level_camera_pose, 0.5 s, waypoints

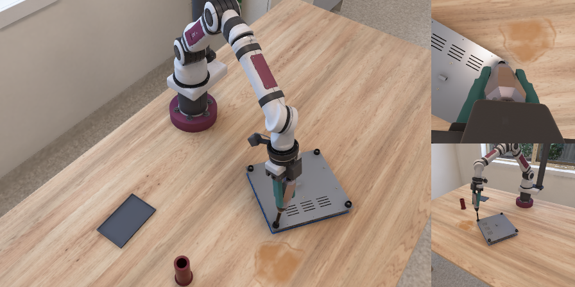R 181 801 484, 16 97 -19, -75 0 -67, 33. Camera 986, 1 77 63, 100 -1 0
R545700371516597481425500433033

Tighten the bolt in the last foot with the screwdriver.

R545701371516597482426500433000
